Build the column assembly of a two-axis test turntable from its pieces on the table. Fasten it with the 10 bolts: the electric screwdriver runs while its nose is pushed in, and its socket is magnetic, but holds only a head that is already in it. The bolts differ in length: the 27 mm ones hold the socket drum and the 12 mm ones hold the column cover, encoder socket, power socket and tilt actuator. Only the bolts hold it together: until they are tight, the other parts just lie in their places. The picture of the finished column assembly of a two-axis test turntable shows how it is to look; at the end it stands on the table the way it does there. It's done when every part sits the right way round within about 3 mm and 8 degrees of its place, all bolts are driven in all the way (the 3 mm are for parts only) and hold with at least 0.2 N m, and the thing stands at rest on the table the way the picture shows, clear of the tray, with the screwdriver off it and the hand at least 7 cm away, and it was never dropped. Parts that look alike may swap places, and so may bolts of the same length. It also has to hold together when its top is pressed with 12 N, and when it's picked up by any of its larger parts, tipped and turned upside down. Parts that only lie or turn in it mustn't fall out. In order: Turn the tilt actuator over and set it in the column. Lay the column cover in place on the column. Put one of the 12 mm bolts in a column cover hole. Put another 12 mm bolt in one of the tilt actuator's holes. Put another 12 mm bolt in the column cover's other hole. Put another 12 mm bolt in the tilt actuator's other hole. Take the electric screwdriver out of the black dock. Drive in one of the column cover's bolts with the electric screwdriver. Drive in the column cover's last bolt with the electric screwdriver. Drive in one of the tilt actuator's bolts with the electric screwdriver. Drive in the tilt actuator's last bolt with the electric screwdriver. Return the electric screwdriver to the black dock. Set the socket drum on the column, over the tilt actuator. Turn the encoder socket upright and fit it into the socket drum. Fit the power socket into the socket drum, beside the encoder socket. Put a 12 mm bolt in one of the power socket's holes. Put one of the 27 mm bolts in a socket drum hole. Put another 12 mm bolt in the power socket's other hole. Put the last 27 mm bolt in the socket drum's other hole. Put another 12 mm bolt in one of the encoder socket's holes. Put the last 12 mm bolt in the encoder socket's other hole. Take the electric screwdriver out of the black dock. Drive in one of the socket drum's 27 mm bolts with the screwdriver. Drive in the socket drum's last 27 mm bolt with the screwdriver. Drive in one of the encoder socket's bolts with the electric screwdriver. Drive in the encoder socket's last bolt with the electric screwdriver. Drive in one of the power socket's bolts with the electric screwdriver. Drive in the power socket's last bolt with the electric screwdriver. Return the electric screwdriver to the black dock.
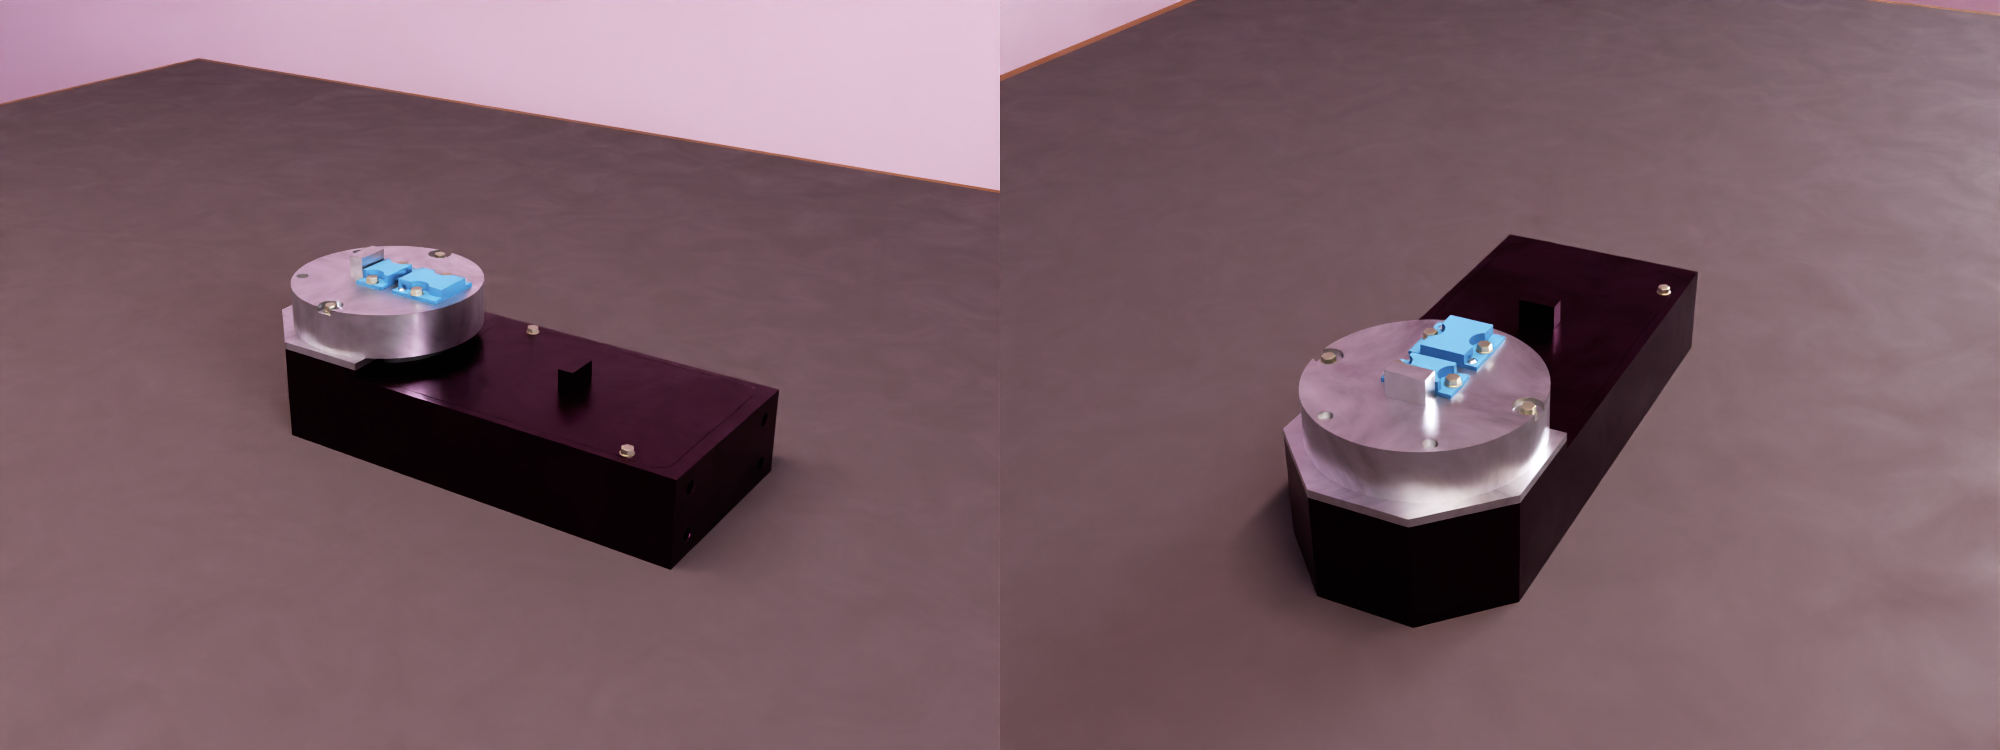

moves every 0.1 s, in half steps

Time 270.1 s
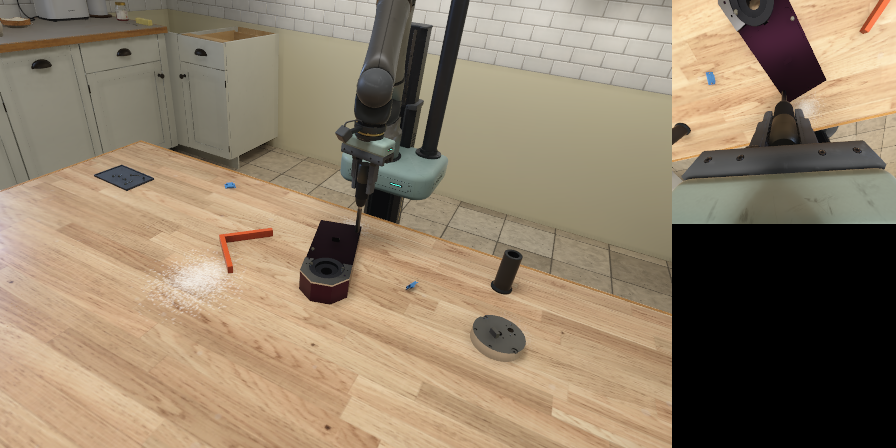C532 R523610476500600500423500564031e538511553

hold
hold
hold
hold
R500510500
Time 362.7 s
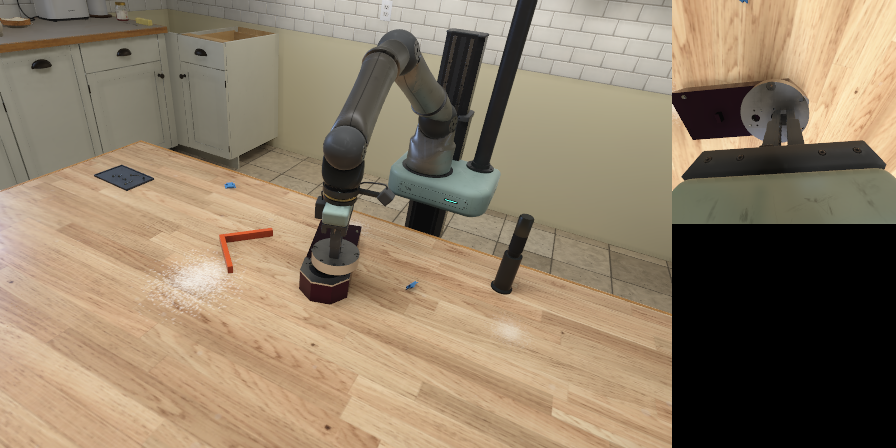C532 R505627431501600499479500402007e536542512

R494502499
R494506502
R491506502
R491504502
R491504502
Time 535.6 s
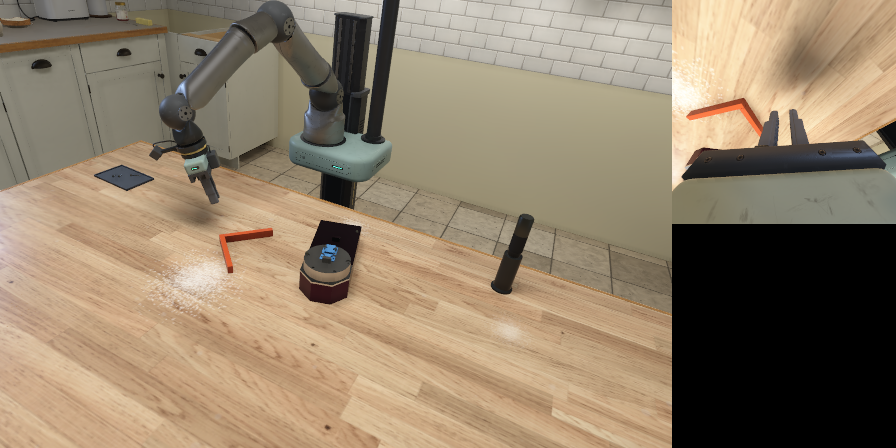C532 R431633493526596504482501598015e461537554

R421512558496456518500
R419512559495458516500
R418510558493458515500
R417510556492458516500
R418508553492458516500
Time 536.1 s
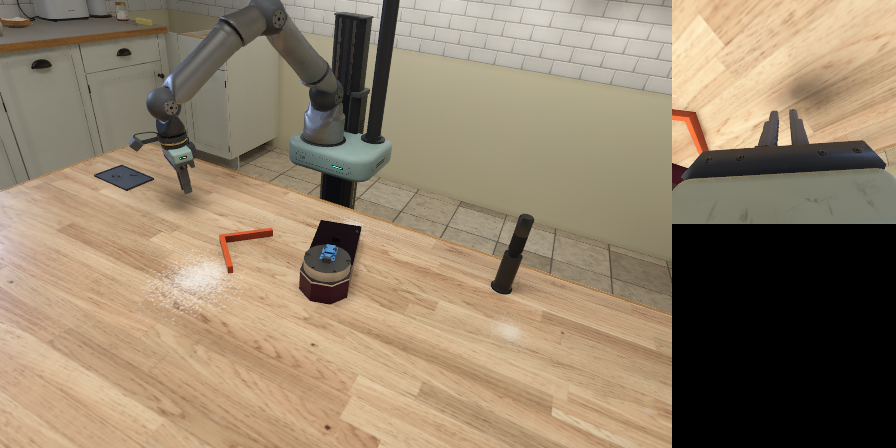C532 R408636510509600504443501582015e455534561

R422506553491454514500
R425506550490452510500
R434506546492448506500
R444506539495442506500
R453504534497436502500
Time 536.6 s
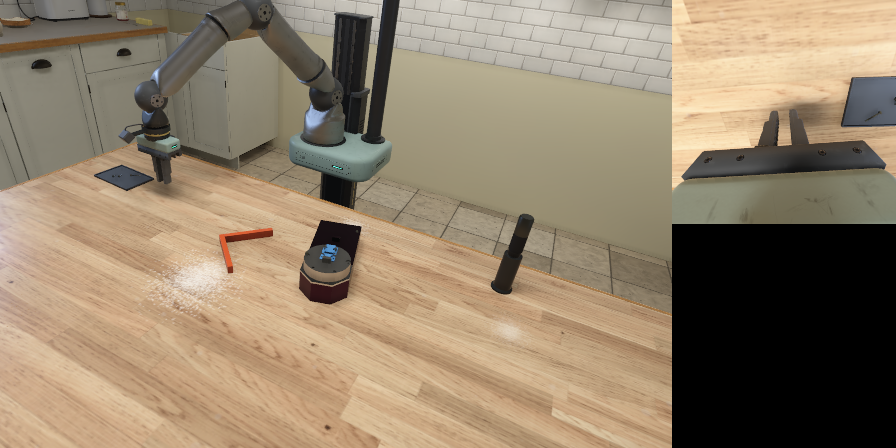C532 R389638523500600499410501543015e446532571

R461504531498432501500
R463506530500430500500
R464506529500430500500
R461506528500432500500
R460504530498432501500
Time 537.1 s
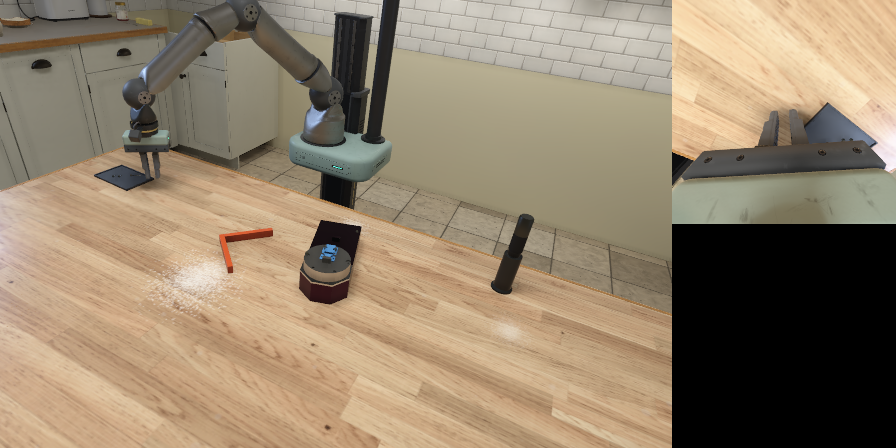C532 R377640531501600499403500477015e436535579

R459504528498430501500
R460502530500430500500
R460502527501430502500
R460502527500430500500
R460504527500430500500
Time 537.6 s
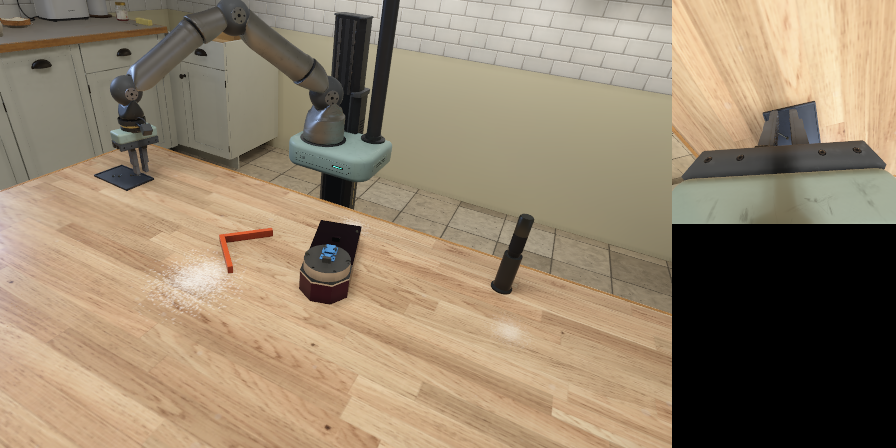C532 R364640538501600500439500421015e428540587

R460508530498430501500
R461506528498430501500
R461506528500432500500
R463510524500438500500
R468514521500444500500
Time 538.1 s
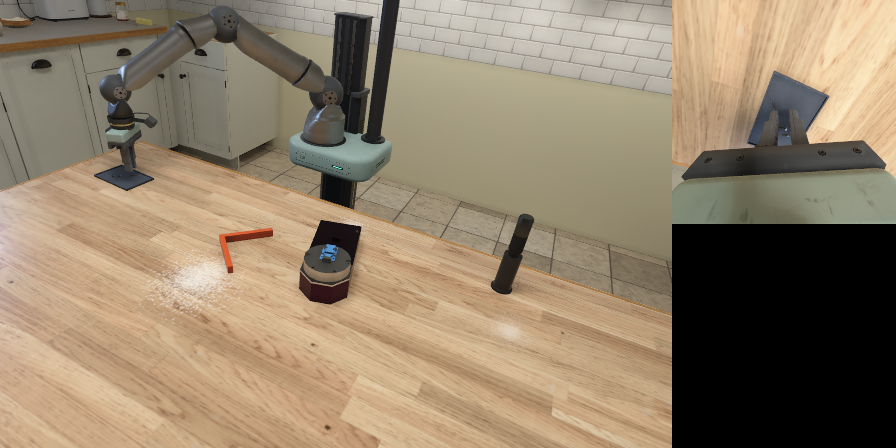C532 R353643544501600500499500400015e420546595

R476516515500458500500
R483520510498472501500
R492520506500486500500
R496514505500496500500
hold
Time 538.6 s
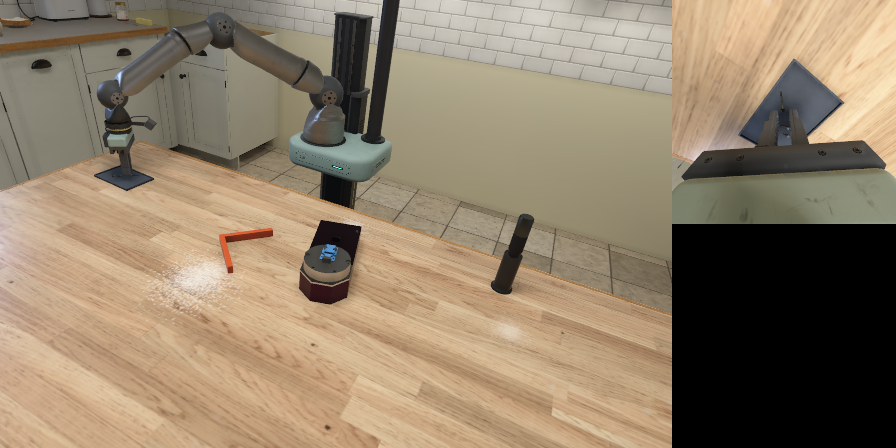C532 R350647546501600500518499402015e416551598

R500502500
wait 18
R500500500500500500495
R498502501
R497506502
R497508502500500500505
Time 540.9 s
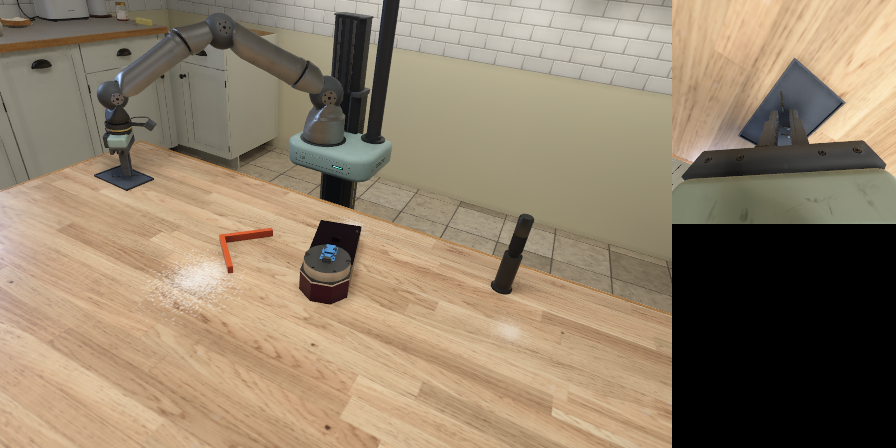C532 R350648546501600499517499402015e416552598

R498510501
R500510503
R501508502
R501506502
R500504500
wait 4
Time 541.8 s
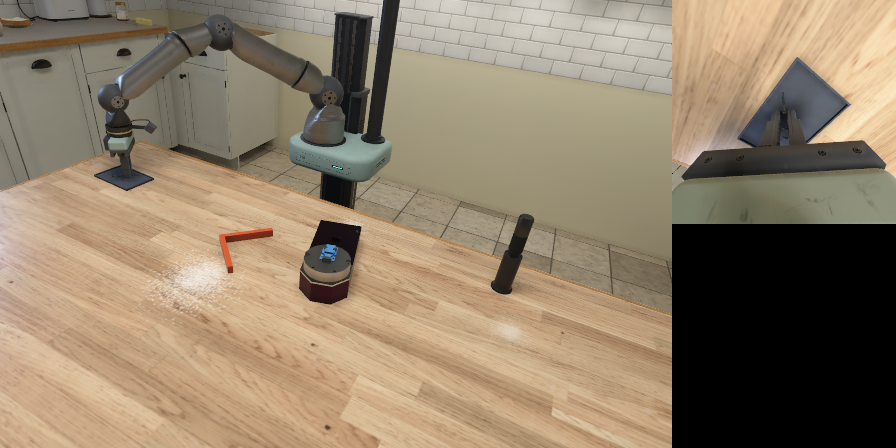C532 R350650547500600499517499402010e416553598

R500506500500500500490
hold
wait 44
R500502497
R500496497
R500488497
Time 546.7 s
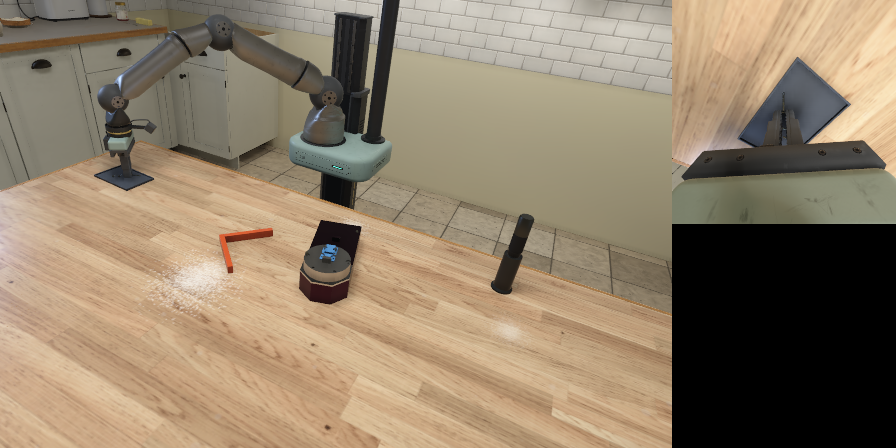C532 R350650547500600500517499402006e416553598

R500480500
R500476500
R505472496501500502500
R515470487499498506500
R528470477498498507500
